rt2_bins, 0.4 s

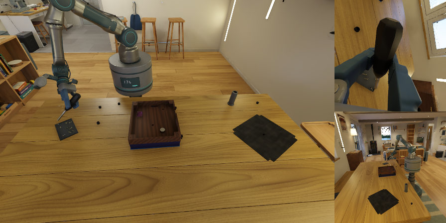R 520 -298 899, 81 33 -49, 59 -46 66, 31. Base. Camera 1226 201 1467, -74 7 -67, 7 100 2

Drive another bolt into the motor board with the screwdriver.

0 125 145 92 77 142 142 255 128 128 128
